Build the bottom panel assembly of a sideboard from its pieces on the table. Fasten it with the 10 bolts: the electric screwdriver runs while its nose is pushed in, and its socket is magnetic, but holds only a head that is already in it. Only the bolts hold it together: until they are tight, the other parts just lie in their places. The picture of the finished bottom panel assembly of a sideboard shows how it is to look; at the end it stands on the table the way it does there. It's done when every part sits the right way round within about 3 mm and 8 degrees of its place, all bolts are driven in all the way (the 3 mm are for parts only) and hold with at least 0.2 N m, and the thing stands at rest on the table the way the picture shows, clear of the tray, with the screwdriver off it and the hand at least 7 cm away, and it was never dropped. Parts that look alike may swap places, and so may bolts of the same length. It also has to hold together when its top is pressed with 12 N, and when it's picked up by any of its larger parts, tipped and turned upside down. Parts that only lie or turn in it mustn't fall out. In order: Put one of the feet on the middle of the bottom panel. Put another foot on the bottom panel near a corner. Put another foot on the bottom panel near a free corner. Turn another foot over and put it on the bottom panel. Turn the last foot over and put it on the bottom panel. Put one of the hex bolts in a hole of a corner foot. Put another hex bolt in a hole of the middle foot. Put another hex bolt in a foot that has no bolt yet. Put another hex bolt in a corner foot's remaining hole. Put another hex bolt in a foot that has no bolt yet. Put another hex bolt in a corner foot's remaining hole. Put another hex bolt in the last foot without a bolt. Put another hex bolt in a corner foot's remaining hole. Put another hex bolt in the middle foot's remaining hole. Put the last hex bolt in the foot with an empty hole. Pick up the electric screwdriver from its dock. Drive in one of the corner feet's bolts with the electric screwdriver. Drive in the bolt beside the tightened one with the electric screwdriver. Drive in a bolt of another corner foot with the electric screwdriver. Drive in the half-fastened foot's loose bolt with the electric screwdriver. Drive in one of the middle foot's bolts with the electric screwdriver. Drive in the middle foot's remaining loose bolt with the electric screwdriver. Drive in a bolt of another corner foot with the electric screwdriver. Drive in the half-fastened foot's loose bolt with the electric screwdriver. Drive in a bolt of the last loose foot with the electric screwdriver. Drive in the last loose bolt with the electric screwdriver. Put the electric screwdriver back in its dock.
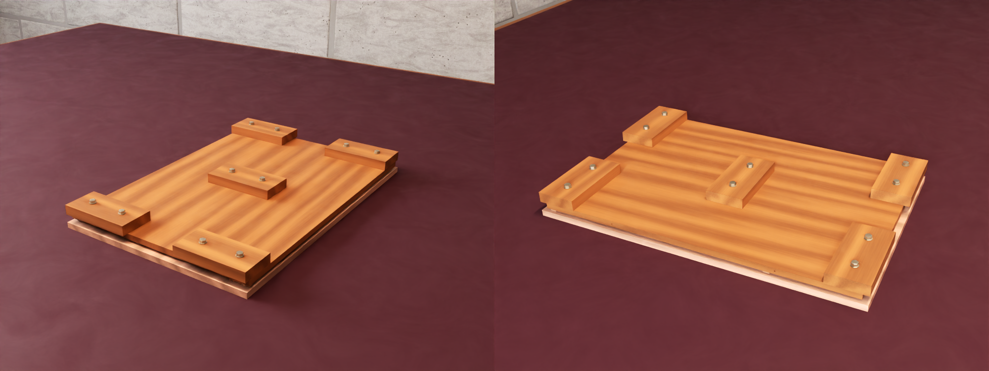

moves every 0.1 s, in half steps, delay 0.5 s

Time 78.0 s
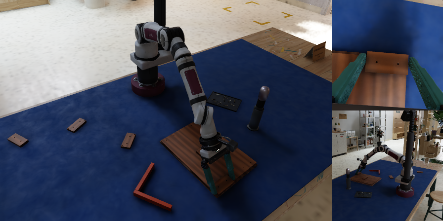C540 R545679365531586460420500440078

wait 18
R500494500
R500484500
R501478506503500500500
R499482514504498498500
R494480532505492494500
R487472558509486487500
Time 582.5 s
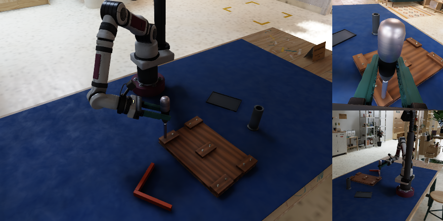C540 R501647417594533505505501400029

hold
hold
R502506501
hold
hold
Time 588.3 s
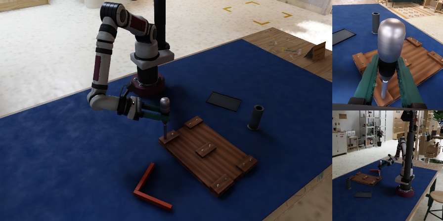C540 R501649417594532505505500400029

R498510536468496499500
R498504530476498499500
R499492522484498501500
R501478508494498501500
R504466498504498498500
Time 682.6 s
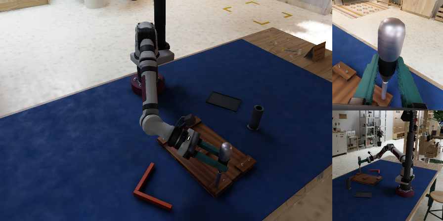C540 R542647362588533466464501407029

hold
hold
R500506500502500501500
hold
hold
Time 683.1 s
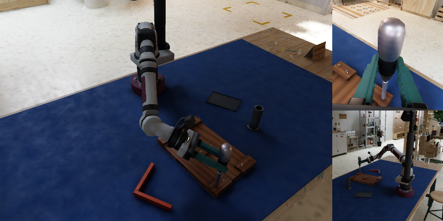C540 R542648362588533467464501407029

hold
hold
hold
hold
hold
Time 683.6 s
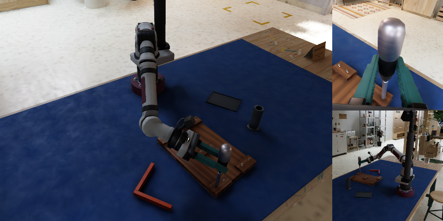C540 R542648362588533467465501406029

R502504504498500503500
R503504510495500504500
R507502518485500507500
R511500525477500511500
R514502532471500513500
R513506537469498512500
R513508537471498513500
R514508535472498514500
R512504531478498513500
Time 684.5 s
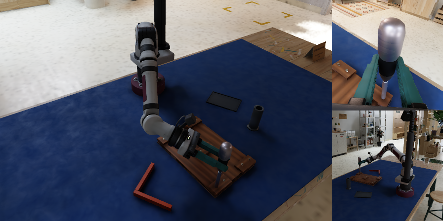C540 R543648363588533465464495407029

R508492523487498508500
R511476513494498501500
R515462506502498497500
R528452508513498492500
R544448515524498488500
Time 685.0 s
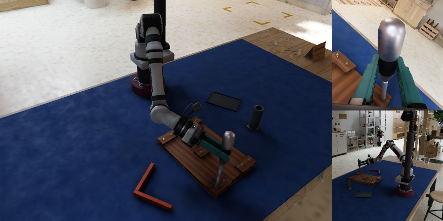C540 R546649372583531454466464413029

R553454519529498487500
R557466520532498486500
R558484523532500486500
R555498523531502488500
R543508519524500491500
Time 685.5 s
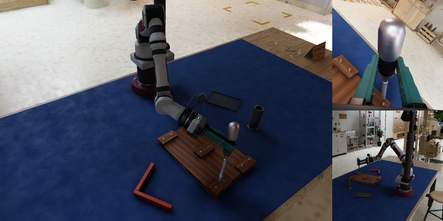C540 R549644375583531454467460414029

R528512513518500493500
R512510507511500495500
hold
hold
hold
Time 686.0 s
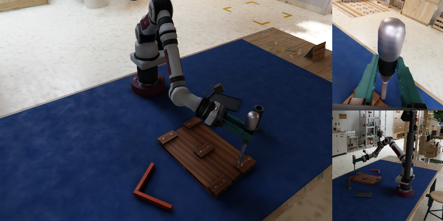C540 R565636381587533464465492407029

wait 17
R500500500
R500510500
R498520499
R498528499
R500530497500502500500
R500522497
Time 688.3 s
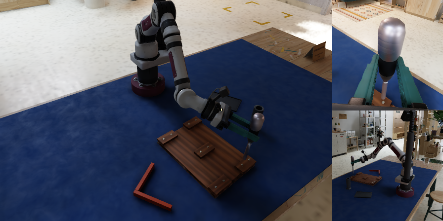C540 R568638382588533467465501406029

R498512499
R497506500
R500506500
R500506500
R500506500
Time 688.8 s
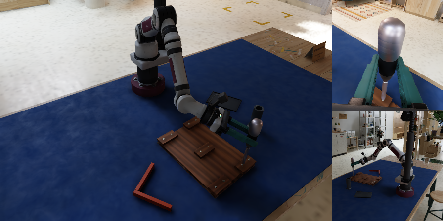C540 R568644382588533466464501407029

R499508502
R500512500
hold
hold
hold
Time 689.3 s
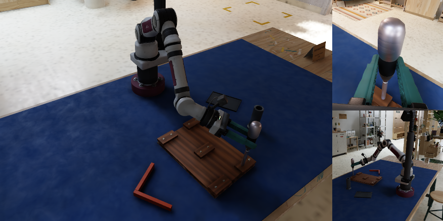C540 R568646382588533466464501407029

hold
hold
hold
hold
R500508500
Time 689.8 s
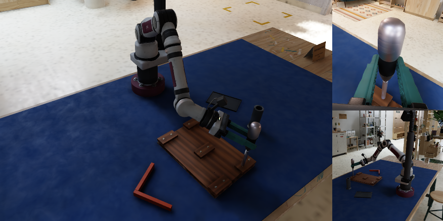C540 R568647382588532466464502407029

hold
hold
hold
hold
hold
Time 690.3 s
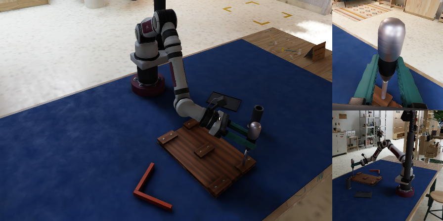C540 R568647382588532466464502407029

R500508500
hold
hold
hold
hold
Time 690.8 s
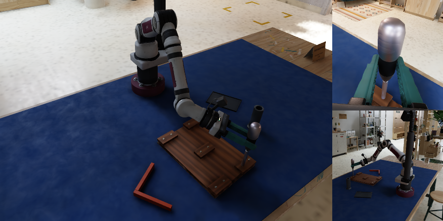C540 R568647382588533466464502407029

hold
R502508501
hold
hold
R500506500
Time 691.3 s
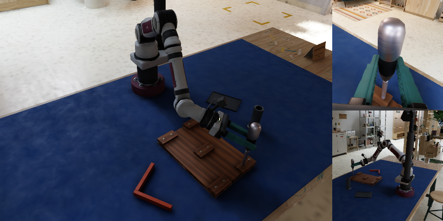C540 R568647382588533466464502407029

hold
hold
hold
hold
hold
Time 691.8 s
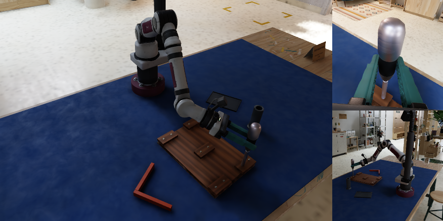C540 R568647382588533466464501407029

R500508500
hold
hold
hold
hold
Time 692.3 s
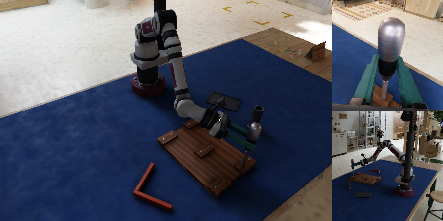C540 R568647382588533466464502407029

hold
hold
R502508501
hold
hold
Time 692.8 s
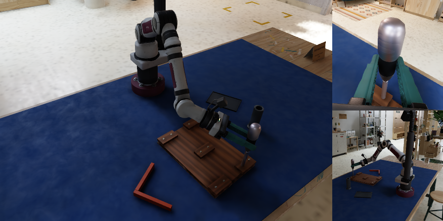C540 R568648382588533466464502407029

hold
hold
hold
R500508500
hold
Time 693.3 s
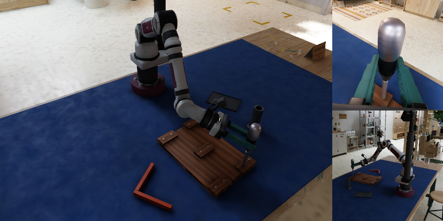C540 R568648382588533466464501407029

hold
hold
hold
hold
hold
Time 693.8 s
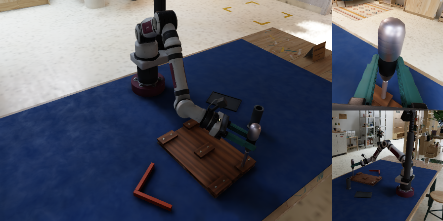C540 R568648382588533466464502407029

hold
hold
hold
R500508500
hold
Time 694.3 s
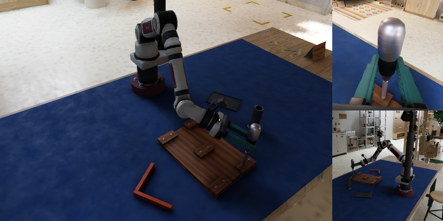C540 R568648382588533466464502407029

hold
hold
hold
hold
hold
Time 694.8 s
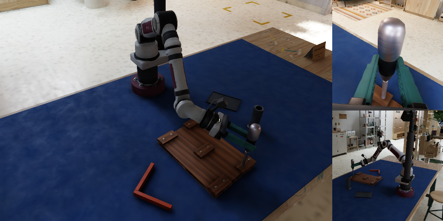C540 R568648382588533466464502407029

hold
R500508500
hold
hold
hold
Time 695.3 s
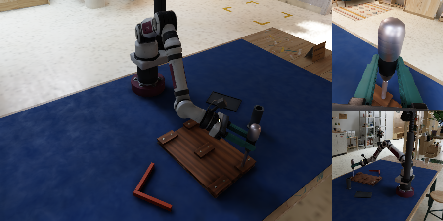C540 R568648382588533466464502407029

hold
hold
hold
hold
hold
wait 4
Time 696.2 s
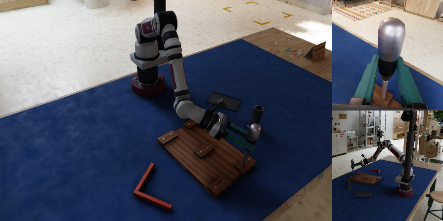C540 R568648382588533466464502407029

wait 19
R502506501499500502500
R502504507495500504500
R505502514488500506500
R509500524478500509500
R514500532471500513500
R516504539467498515500
R515508541467498515500
R514508538469498515500
R514502532476498512500
R507488520485498507500
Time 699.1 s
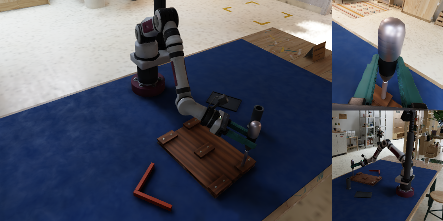C540 R569648384587533464463495407029

R504472508497498500500
R504458495511498495500
R505448486522500491500
R506452482529500487500
R507462480533500485500
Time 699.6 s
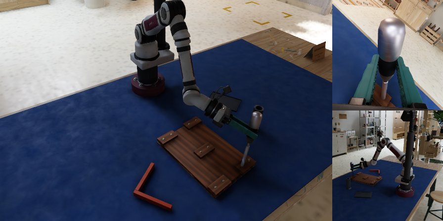C540 R573649393583531454466463414029

R508478479533500485500
R507494480532500486500
R505504486525500489500
R503508492518500493500
R501506496
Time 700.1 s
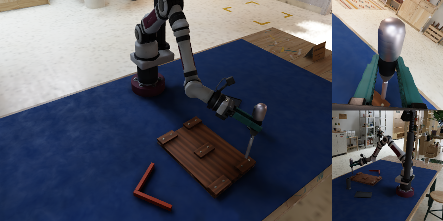C540 R574639393585532458466473410029

hold
hold
hold
hold
hold
